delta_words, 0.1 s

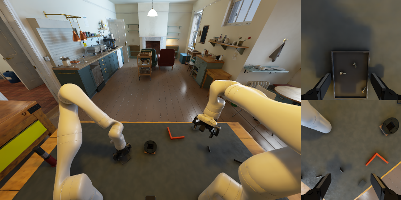R 329 525 401, 0 100 0, -71 0 71, 85. L -216 825 403, -1 100 0, 73 0 69, 85. Camera 843, 0 58 82, 100 0 0

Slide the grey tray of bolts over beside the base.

R right 0 L left 1 down 3 tipaway 0
